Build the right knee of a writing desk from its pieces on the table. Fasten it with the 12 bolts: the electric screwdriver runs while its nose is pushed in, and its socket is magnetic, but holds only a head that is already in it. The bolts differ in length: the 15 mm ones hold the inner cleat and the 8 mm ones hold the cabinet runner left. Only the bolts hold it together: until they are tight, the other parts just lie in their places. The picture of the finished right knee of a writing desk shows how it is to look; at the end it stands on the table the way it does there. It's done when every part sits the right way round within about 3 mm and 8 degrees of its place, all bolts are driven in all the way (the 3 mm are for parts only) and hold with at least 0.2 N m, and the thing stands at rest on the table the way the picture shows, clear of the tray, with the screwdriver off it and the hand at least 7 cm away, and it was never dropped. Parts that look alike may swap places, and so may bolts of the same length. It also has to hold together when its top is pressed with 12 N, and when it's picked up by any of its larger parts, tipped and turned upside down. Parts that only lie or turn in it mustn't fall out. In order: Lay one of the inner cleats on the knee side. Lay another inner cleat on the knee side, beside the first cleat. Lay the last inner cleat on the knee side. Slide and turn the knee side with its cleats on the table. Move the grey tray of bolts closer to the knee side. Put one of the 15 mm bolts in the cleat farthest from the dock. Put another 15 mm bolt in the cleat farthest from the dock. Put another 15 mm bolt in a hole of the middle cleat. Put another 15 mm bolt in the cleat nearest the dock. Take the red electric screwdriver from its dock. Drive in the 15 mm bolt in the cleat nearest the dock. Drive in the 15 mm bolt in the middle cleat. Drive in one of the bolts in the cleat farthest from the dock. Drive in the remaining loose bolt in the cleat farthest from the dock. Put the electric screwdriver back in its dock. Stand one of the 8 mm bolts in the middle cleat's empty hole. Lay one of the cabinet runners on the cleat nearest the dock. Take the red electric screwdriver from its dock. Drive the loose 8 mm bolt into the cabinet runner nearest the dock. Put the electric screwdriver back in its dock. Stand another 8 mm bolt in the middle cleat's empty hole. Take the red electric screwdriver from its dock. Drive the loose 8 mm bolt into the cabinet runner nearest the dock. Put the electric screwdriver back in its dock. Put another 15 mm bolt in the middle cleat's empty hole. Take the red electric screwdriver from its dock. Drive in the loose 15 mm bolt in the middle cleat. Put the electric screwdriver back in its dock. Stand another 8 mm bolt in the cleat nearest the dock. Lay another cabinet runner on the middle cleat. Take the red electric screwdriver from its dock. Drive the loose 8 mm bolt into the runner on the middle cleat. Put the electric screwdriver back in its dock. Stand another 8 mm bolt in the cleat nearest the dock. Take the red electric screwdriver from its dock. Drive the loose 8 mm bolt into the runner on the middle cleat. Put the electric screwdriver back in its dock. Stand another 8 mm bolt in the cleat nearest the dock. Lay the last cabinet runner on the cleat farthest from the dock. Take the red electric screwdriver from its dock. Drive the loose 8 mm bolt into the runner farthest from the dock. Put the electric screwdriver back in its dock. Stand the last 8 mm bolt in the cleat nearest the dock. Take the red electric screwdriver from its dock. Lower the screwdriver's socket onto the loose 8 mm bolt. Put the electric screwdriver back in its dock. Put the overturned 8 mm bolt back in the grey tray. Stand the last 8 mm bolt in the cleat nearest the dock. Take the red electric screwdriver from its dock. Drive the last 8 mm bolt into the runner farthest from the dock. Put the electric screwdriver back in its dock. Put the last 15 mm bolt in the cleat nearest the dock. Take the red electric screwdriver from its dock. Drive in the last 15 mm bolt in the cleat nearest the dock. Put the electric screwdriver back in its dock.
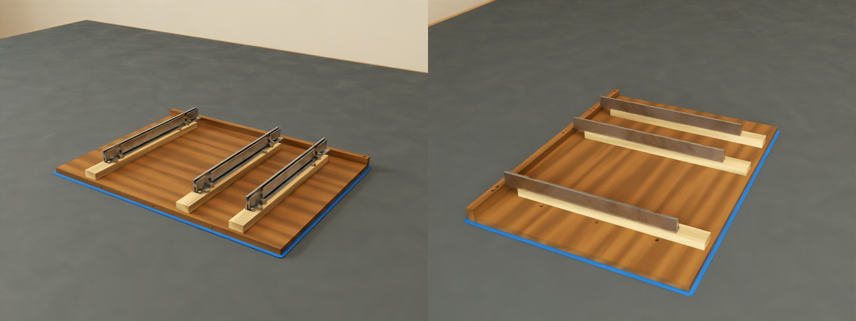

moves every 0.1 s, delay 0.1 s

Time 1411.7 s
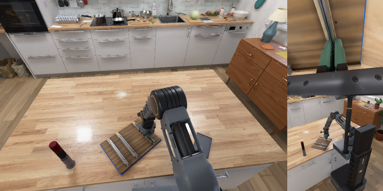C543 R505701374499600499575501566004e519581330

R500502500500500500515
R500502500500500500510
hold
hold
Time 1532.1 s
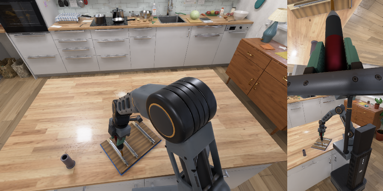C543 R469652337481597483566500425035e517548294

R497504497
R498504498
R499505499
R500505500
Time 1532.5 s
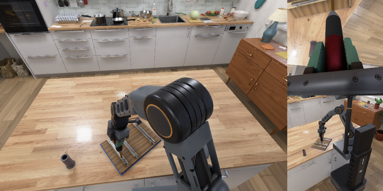C543 R468655335481597483566500425035e515549294

R500504500
R500502500
R500501499
hold
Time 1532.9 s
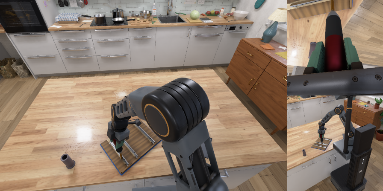C543 R467657335481597483566500425035e514550295

hold
R500499500
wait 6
R500500500
R500501500
hold
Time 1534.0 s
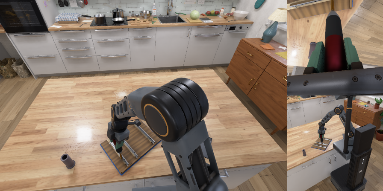C543 R467657335481597483566500425035e514550296

R501500500
hold
R500501500
hold
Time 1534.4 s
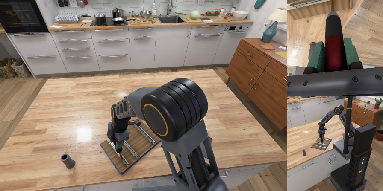C543 R467658335480597483566500425035e514550296

hold
hold
R501502500
hold
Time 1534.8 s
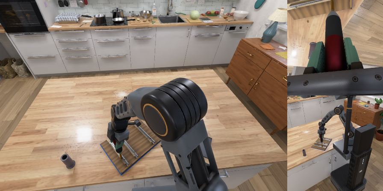C543 R467658335481597483566500425035e514550296

R501502500
hold
hold
hold
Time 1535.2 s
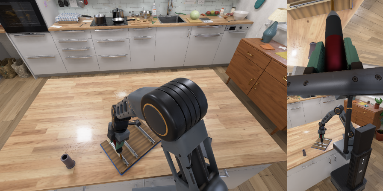C543 R467658335480597483566500425035e514550296

hold
hold
hold
hold
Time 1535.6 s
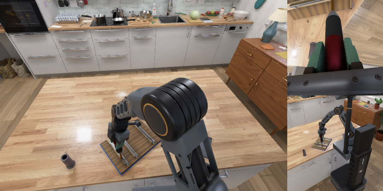C543 R467658335480597483566500425035e514550296

hold
R500501499
hold
R500501499
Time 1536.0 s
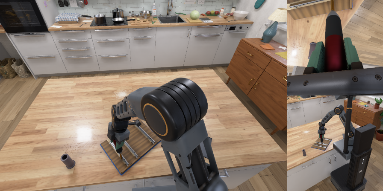C543 R467658335480597483566500425035e514550296

R501501500
hold
R501501501
hold
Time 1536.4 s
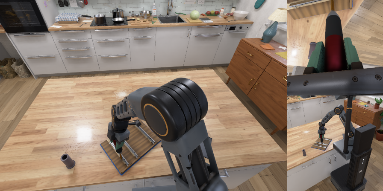C543 R467658335480597483566501425035e514550296

R500502501
hold
R499501500
hold
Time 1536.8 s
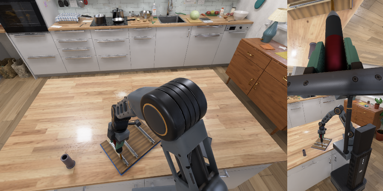C543 R467658335481597483566500425035e514550296

R500501499
hold
hold
hold
